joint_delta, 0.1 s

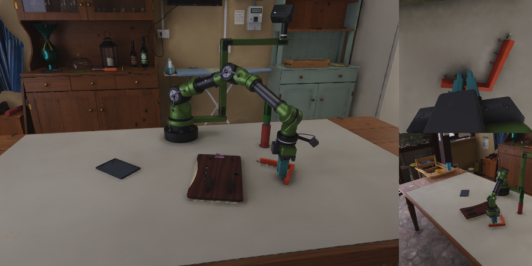R joints -45 62 -24 55 2 88 99, 447 329 25, -13 3 -99, -97 20 14, 10. Camera 1257 -93 507, -92 14 -36, 15 99 0

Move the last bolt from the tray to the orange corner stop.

R507491495497488519492500
